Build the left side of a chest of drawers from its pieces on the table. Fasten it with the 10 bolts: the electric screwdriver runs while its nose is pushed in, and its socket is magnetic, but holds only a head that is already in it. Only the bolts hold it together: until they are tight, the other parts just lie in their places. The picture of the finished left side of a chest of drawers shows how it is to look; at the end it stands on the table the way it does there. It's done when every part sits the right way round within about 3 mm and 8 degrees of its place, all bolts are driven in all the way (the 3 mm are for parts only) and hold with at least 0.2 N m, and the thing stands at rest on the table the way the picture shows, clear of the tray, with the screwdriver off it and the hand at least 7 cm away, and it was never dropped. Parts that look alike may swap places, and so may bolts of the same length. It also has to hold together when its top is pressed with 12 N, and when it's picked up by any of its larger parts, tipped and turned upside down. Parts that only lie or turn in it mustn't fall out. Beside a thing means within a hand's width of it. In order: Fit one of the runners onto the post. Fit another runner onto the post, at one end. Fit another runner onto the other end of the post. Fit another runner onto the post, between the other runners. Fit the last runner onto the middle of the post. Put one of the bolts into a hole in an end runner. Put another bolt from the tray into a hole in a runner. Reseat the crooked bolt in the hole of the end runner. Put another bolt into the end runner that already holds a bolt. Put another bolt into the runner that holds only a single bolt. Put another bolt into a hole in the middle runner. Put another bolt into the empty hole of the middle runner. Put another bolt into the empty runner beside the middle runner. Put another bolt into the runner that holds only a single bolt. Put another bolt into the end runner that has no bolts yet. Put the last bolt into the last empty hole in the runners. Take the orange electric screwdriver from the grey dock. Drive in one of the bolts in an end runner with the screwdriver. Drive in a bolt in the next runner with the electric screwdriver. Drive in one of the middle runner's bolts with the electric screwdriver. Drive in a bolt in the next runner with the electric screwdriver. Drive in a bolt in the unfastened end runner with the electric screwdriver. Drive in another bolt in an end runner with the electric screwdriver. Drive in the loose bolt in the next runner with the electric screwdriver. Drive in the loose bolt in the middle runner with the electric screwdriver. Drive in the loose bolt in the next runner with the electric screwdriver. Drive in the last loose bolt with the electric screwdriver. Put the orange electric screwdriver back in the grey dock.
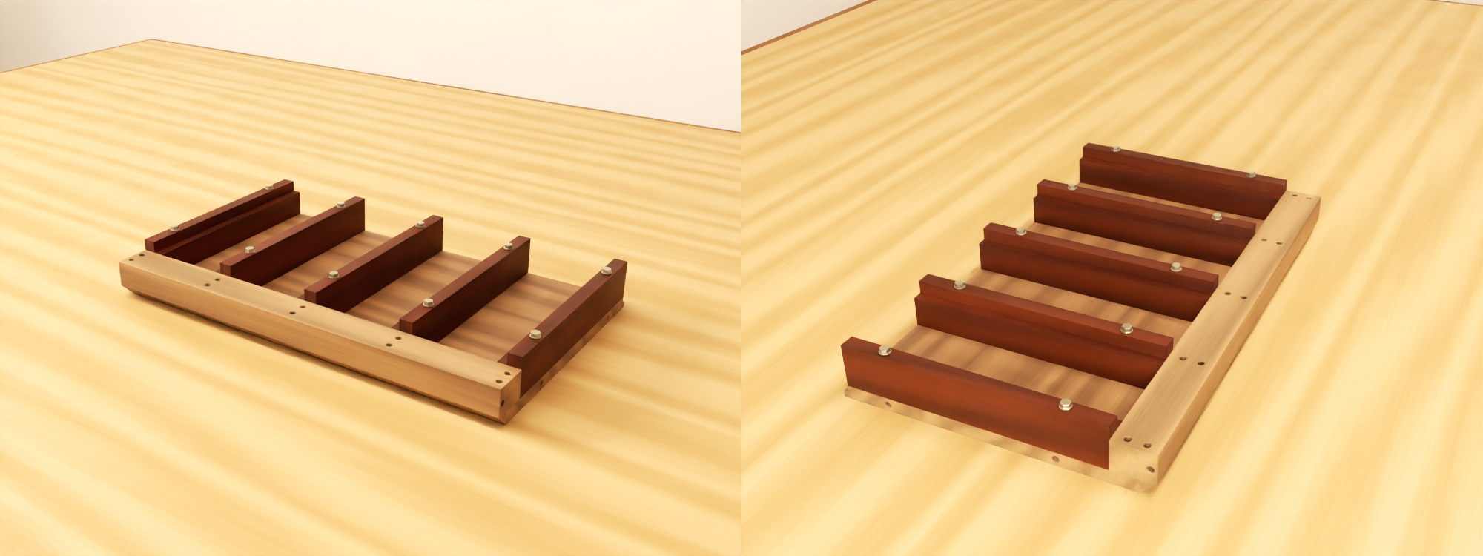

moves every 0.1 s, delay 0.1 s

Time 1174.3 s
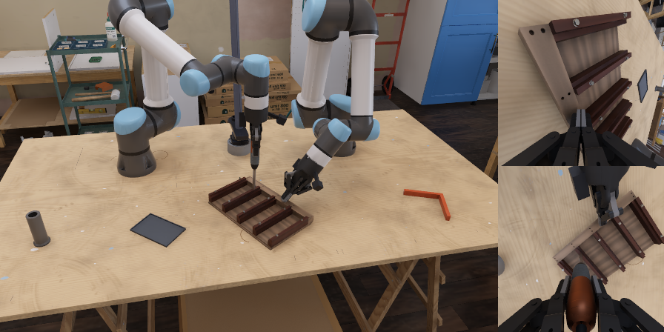C532 R508665538501600500504500400030 L534703524442578477427438471000

hold
hold
hold
hold
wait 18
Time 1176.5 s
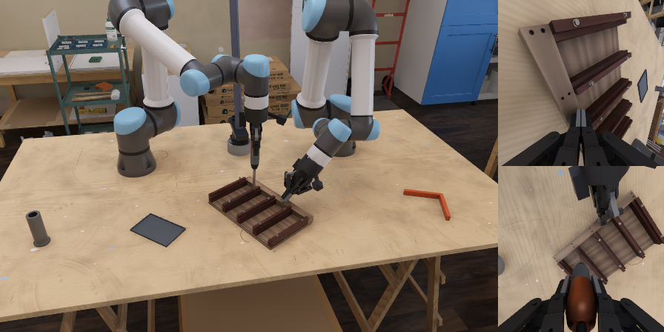C532 R508665538501600500504500400030 L534703524442578477427438471000

hold
hold
hold
hold
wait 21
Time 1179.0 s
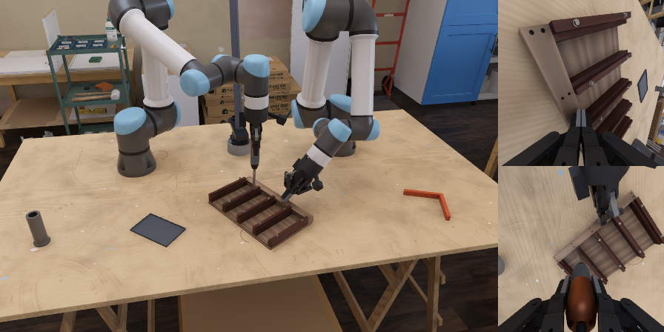C532 R508665538501600500504500400030 L534703524442578477427438471000

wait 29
R500502501
R500498501
R500492501
R500487504
R501481516
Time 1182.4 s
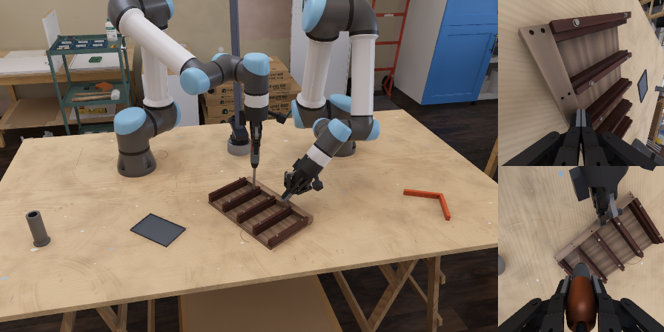C532 R508664539501600500504500400030 L534703524442578477427438471000

R497482527
R484488532
R472496527500500499500
R470502516
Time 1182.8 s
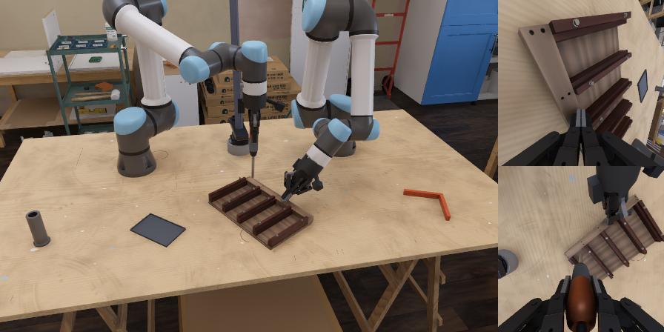C532 R505657548501600500504500400030 L534703524442578477427438471000

R476506505
R487508501
R495507500
hold
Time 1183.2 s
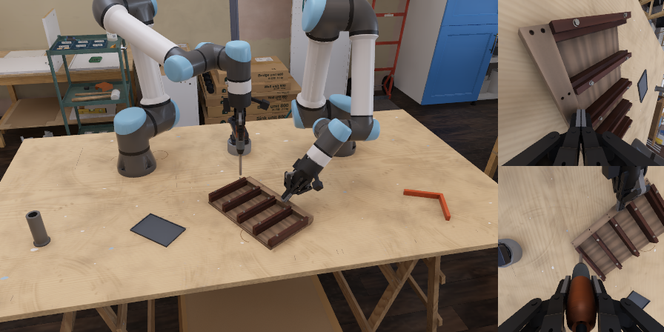C532 R495660553503600500504500400030 L534703524442578476428438471000

hold
hold
R500500500
hold
hold
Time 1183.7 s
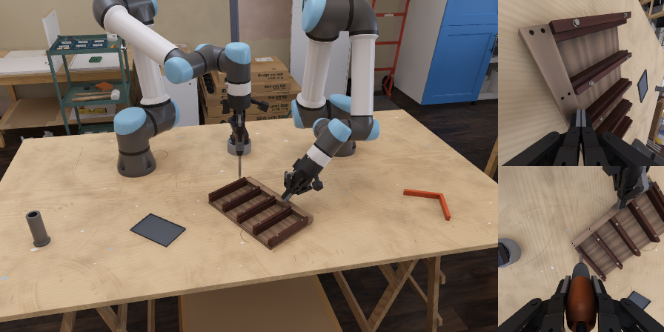C532 R495661553502600500504500400030 L534703524442578477427438471000

hold
hold
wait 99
R500502500
R500505500
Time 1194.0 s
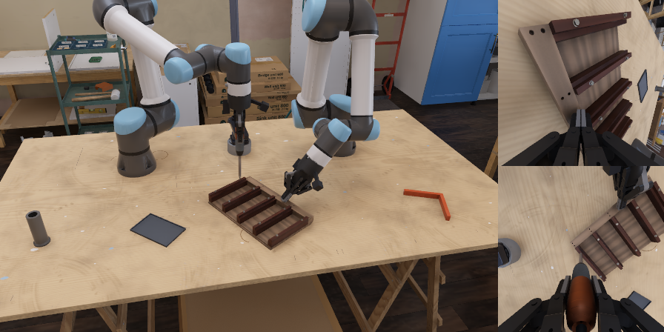C532 R495661553502600500504500400030 L534703524442578477427438471000

R500506500
R500505499
R500506500
hold
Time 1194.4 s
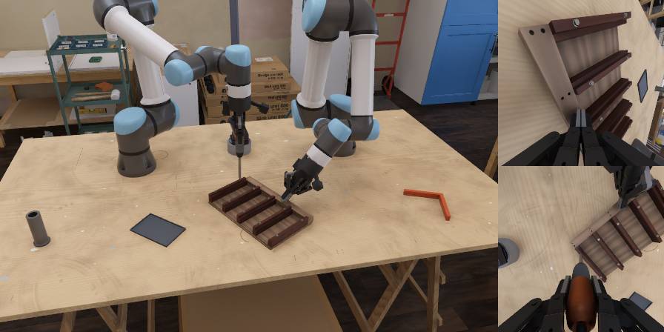C532 R495663552502600500504500400030 L534703524442578477427438471000

hold
hold
R500504500
R500504500
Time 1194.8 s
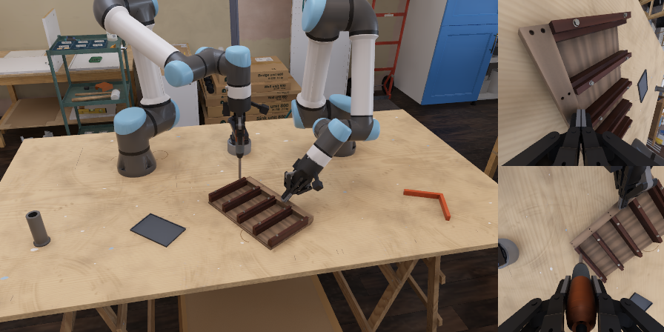C532 R495663552502600500504500400030 L534703524442578477427438471000

R500504500
R499504500
R499505500
hold
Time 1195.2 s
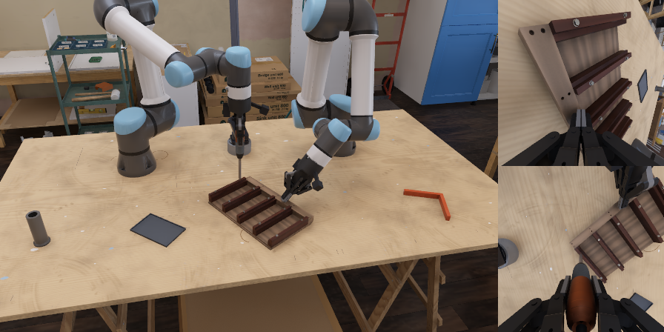C532 R495664552502600500504500400030 L534703524442578477427438471000

hold
R500504501
R500505501
hold
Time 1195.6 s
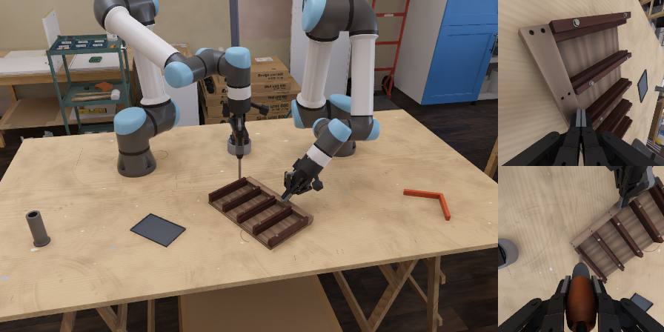C532 R495664552502600500504500400030 L534703524442578477427438471000

hold
hold
R500505500
hold
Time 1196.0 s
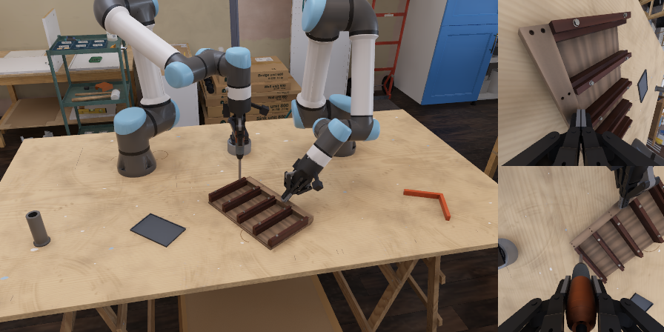C532 R495664552502600500504500400030 L534703524442578477427438471000

hold
R499505500
hold
hold
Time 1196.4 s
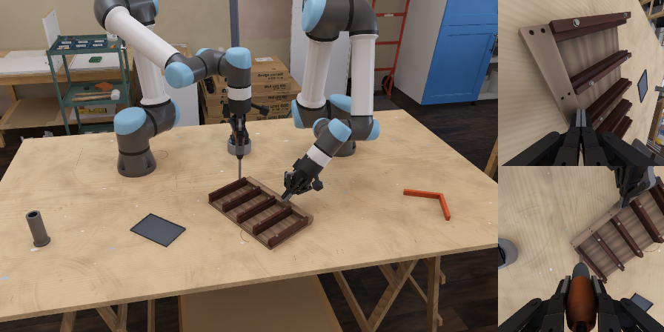C532 R495664552502600500504500400030 L534703524442578477427438471000

R500505501
hold
hold
R499505500
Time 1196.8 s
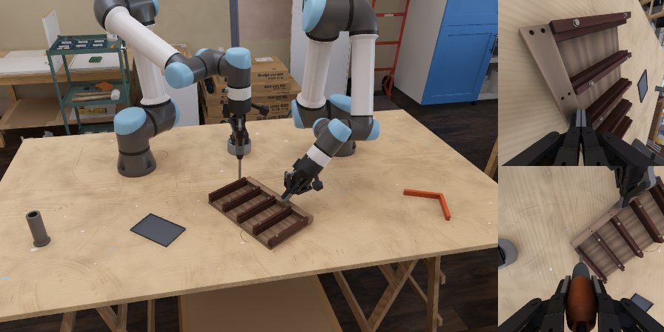C532 R495664552502600500504500400030 L534703524442578477427438471000

hold
R500505500
hold
hold
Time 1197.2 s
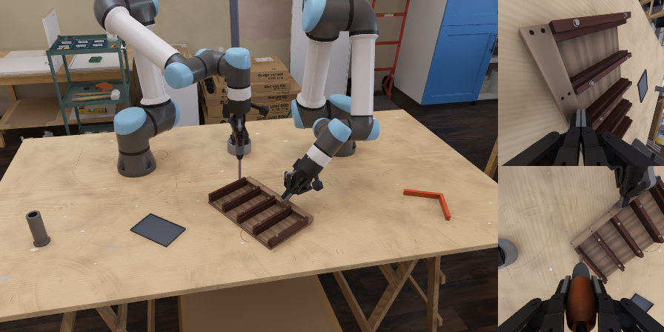C532 R495665552502600500504500400030 L534703524442578477427438471000

R499505500
hold
hold
R500505501
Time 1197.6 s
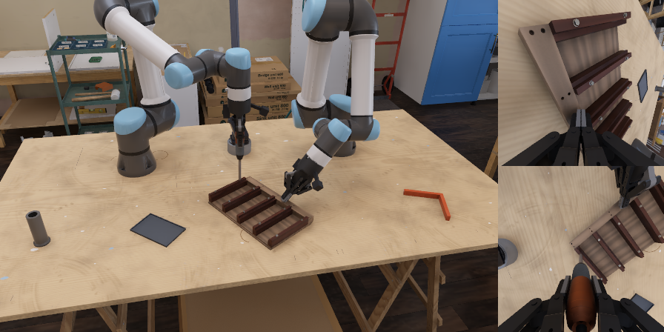C532 R495665552502600500504500400030 L534703524442578477427438471000

hold
hold
R499506500
hold
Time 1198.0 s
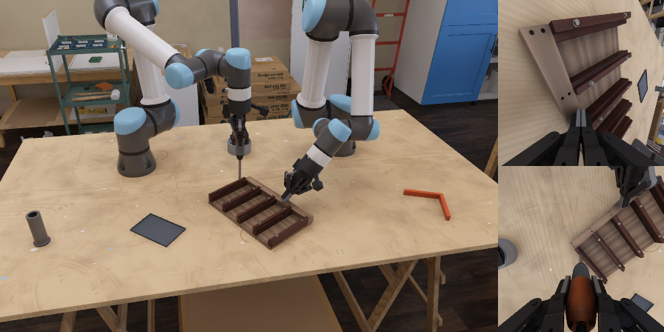C532 R495665552502600500504500400030 L534703524442578477427438471000

R500505500
hold
hold
hold
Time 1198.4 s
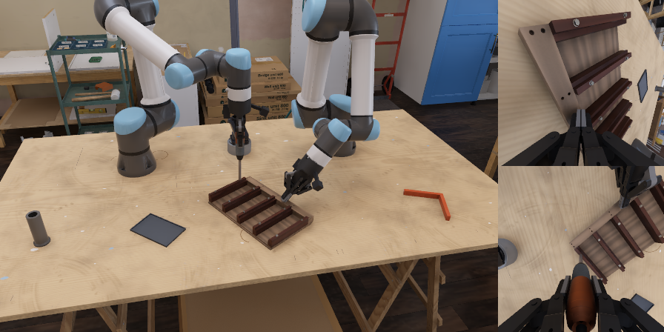C532 R495665552502600500504500400030 L534703524442578477427438471000

R499505500
hold
hold
R500505501
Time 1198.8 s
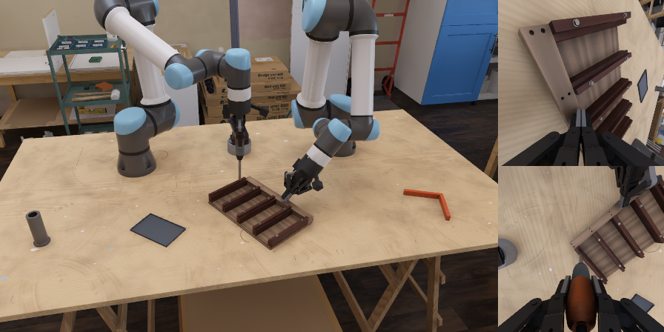C532 R495665552502600500504500400030 L534703524442578477427438471000

hold
hold
R499505500
hold
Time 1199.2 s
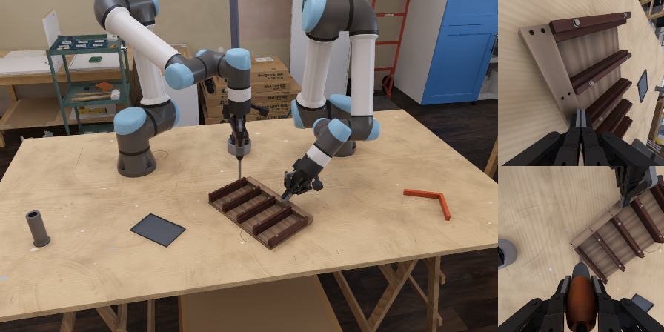C532 R495665552502600500504500400030 L534703524442578477427438471000

R500506500
hold
R500505500
hold
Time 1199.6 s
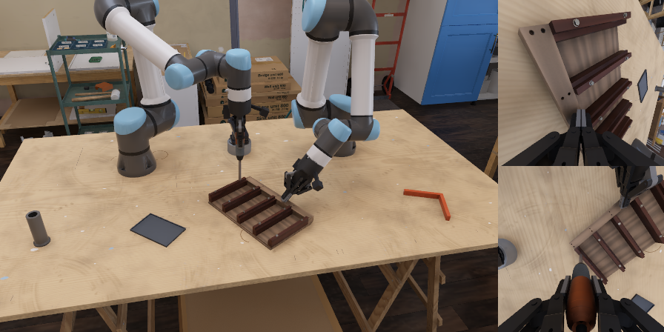C532 R495665552502600500504500400030 L534703524442578477427438471000

hold
hold
hold
hold
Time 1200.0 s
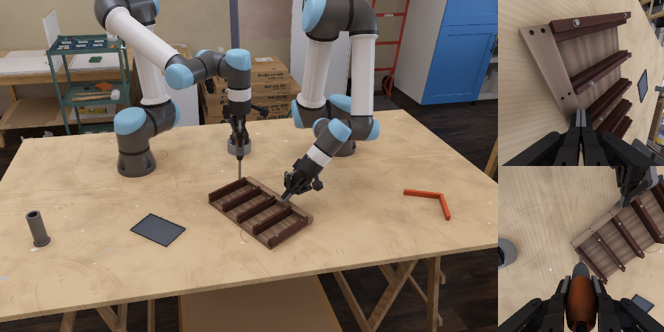C532 R495665552502600500504500400030 L534703524442578477427438471000

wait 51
R499505501
hold
hold
R500505500
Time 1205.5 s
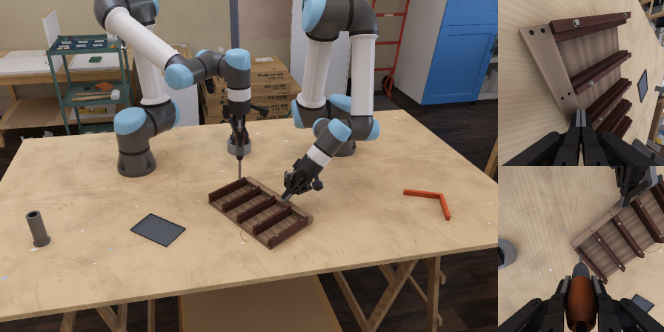C532 R495665552502600500504500400030 L534703524442578477427438471000

hold
hold
hold
hold
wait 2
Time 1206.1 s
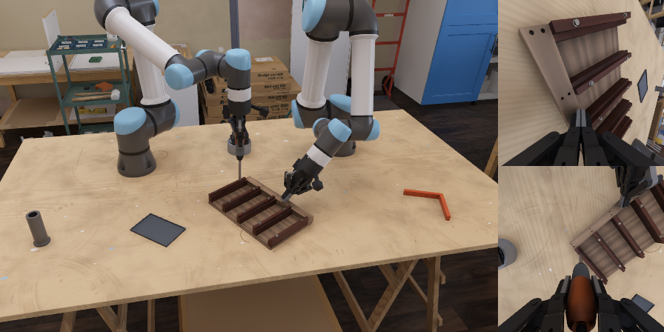C532 R495665552502600500504500400030 L534703524442578477427438471000

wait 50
R500502500
R500498500
R498490500
R496482498
R487471494500498500500
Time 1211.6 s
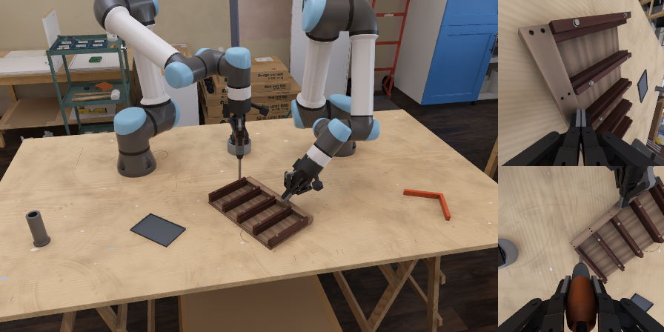C532 R495664552502600500504500400030 L534703524442578477427438471000

R477464489500496500500
R467465484500495501500 L500500500
R460470481500494501500 L500490500
R455477478500494501500 L502473500
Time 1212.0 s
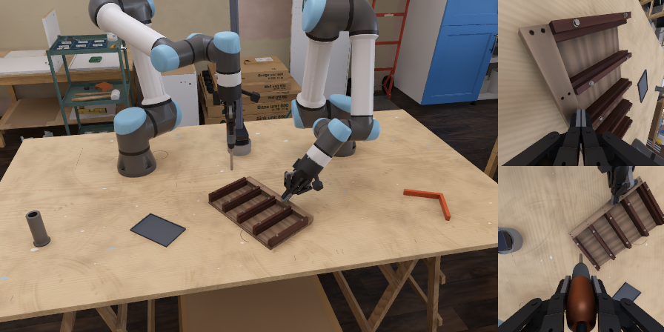C532 R486650548503600500509500400030 L534703524443578477427438470000

R452483477500493501500 L504460501
R451486475500492501500 L511454502
R450487474499492501500 L518453503
R449490474499492502500 L526456506
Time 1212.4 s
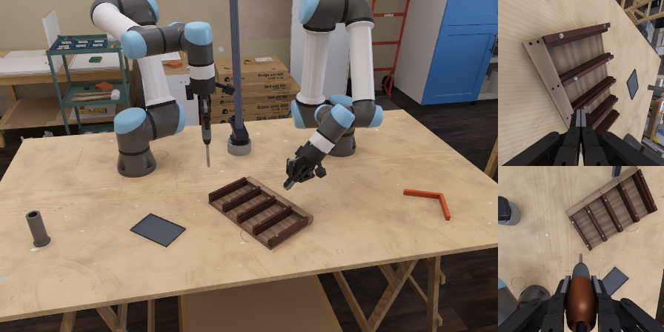C532 R466642538503600501519500402030 L536688525443578476427438471000

R450493474500491502500 L533462508
R451494474500491502500 L537467509
R450493474500491501500 L539470509
R450493475500490501500 L539473508
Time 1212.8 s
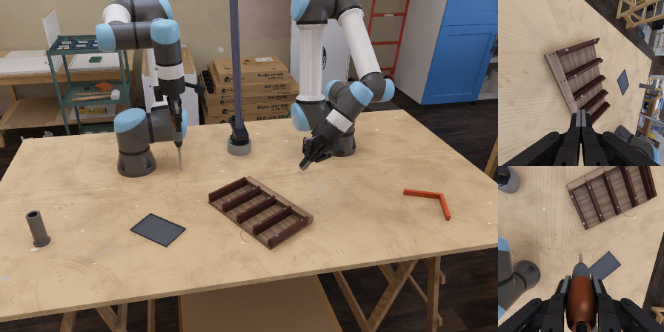C532 R445639527503600501532500405030 L549671528442578476428438471000

R449494475500490502500 L537476508501500499500
R449494475500490502500 L529481506
R450494475500490501500 L520487505
R450494475500490501500 L510493503
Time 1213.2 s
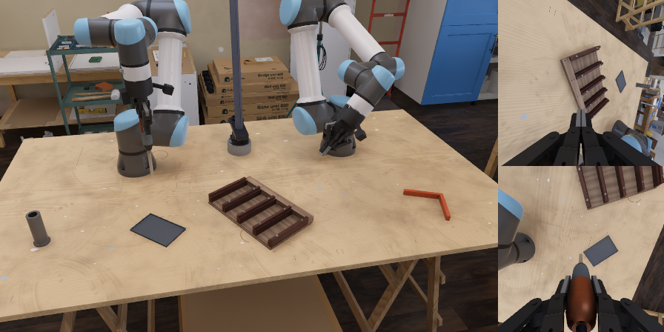C532 R424637516503600501545500411030 L564661532443578476428438470000

R450495475499491501500 L503498501
R449494475500491501500
R449494475500490501500 L500500499500500500500
R449495475500490501500
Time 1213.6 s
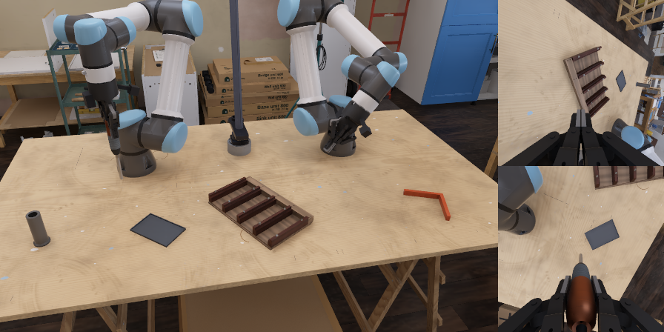C532 R402634506503600501557499418030 L566659533443579477427438470000

R448496475500491501500 L501500500
R448497475500492501500
R450498475500492501500
R450502473500492501500
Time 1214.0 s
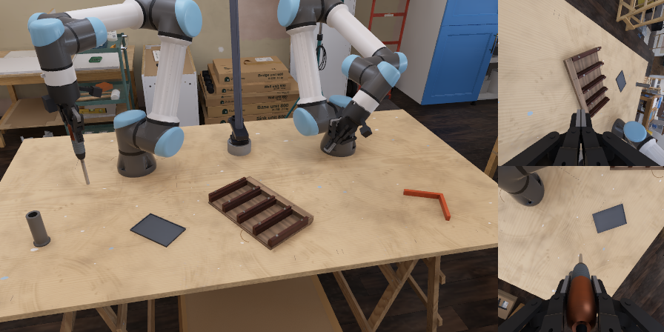C532 R381633495503600501568499427030 L567659533443579477427438470000

R450506473499493501500
R451511475499494501500
R453514478500494501500
R461524482500495501500
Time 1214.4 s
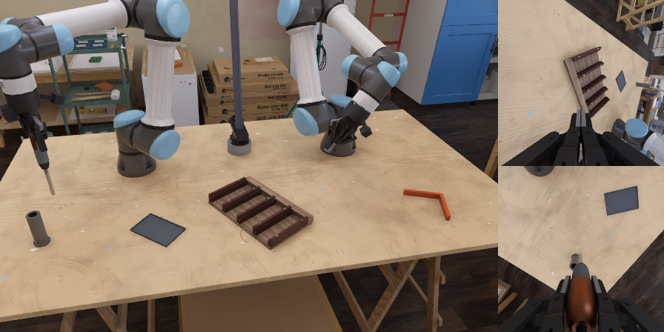C532 R360635484502600501575499434030 L567659533443579477427438470000

R472533487499497501500
R486533494499498501500
R495529498
R500527500
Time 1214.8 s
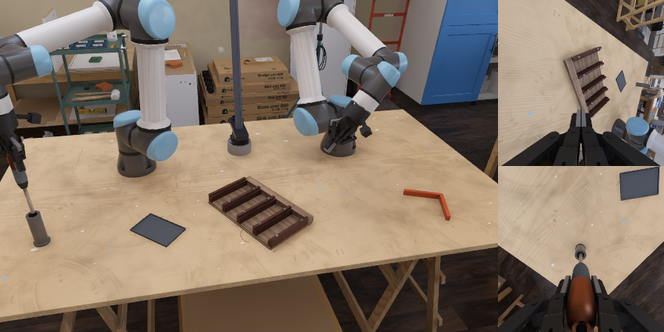C532 R347647478502600502579499439030 L567659533443579477427438470000

R501528500
R501527500
R501527500
R501527500
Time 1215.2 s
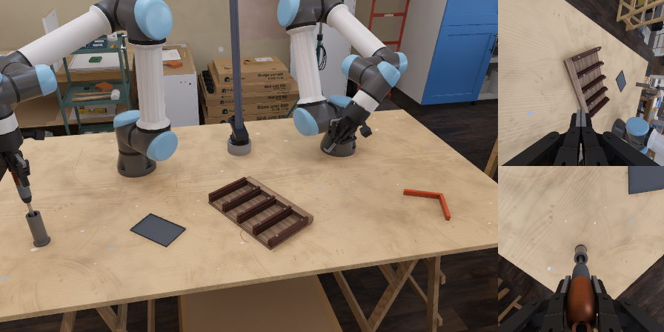C532 R347660478501600501579500439030 L567659533443579477427438470000

R500526501
R500520501500500500500
R500515501
R500507500
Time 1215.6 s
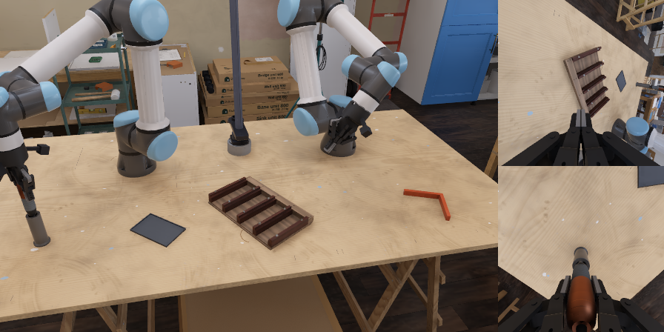C532 R347671478502600501579500439030 L567659533443579477427438470000

hold
hold
hold
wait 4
R500501500501500500520
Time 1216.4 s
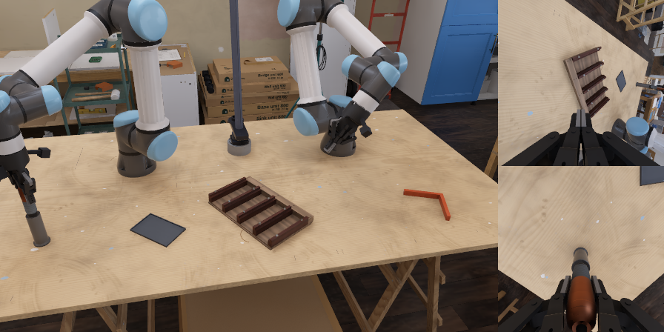C532 R347672478502600501579499439030 L567659533443579477427438470000

hold
hold
hold
hold
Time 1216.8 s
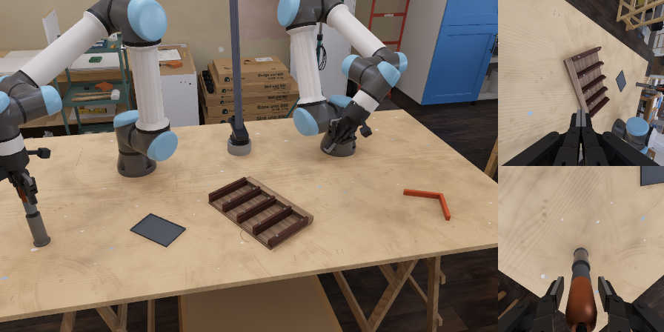C532 R347673478502600502579500439050 L567659533443579477427438470000

R500494500
R500486501
R500475501
R500465500
R499461499
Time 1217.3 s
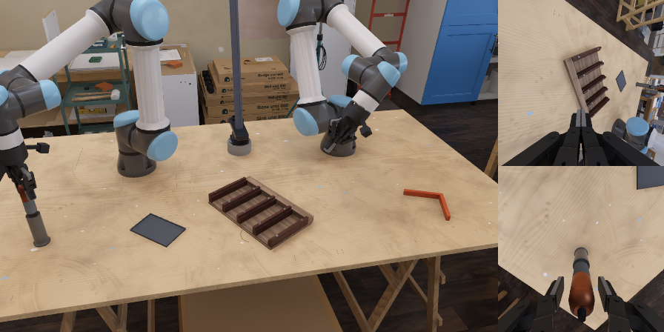C532 R347667479501600502579500439050 L567659533443579477427438470000

R499461499
R499470500
R499480500
R499490500
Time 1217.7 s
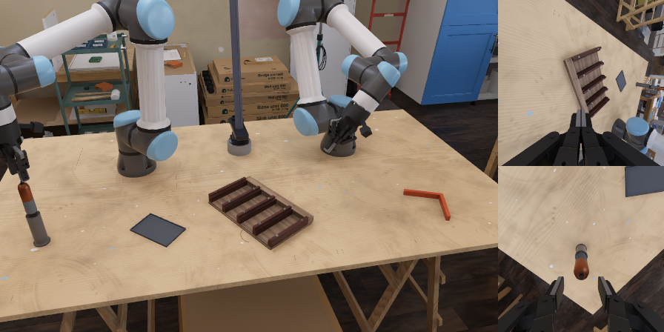C532 R347651478501600501579500439050 L567659533443579477427438470000

hold
hold
hold
hold
hold
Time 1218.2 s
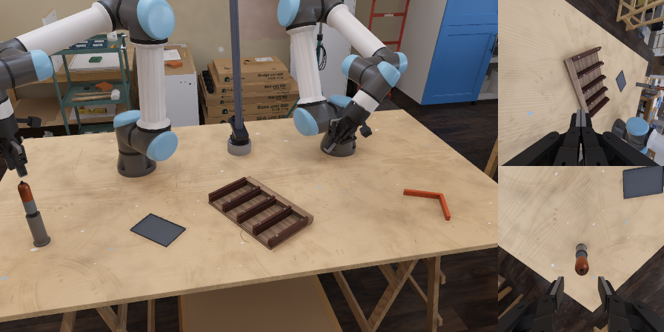C532 R346649478502600502579500439050 L567659533443579477427438470000

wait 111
L499500500500500500540
L499500500500500500540
L500500500500500500540
L500500500500500500510
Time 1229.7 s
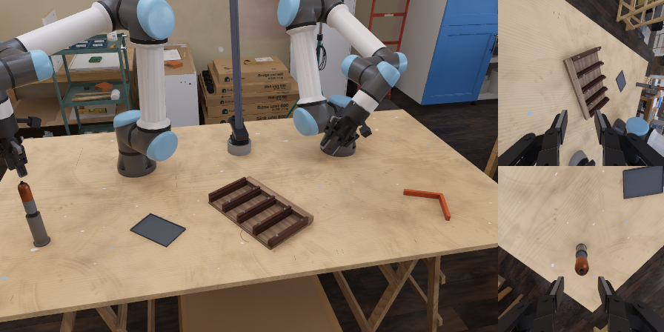C532 R346649478502600502579500439050 L566659533443579477427438470050

L500500500
hold
hold
hold
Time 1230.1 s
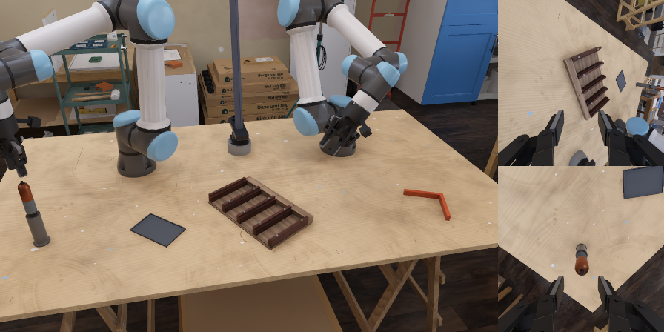C532 R346649478502600502579500439050 L566659533443579477427438470050

hold
hold
hold
hold
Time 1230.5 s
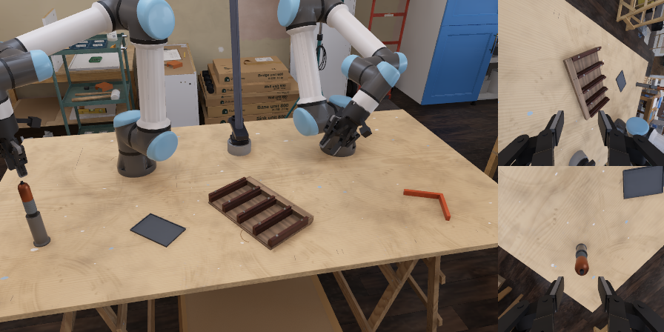C532 R346649478502600502579500439050 L566659533443579477427438470050

hold
hold
hold
hold
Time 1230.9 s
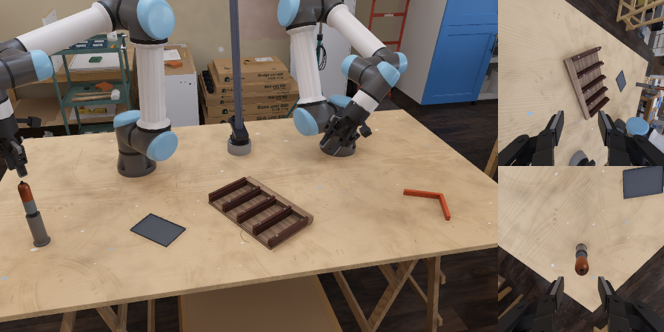C532 R346649478502600502579500439050 L566659533443579477427438470050

done
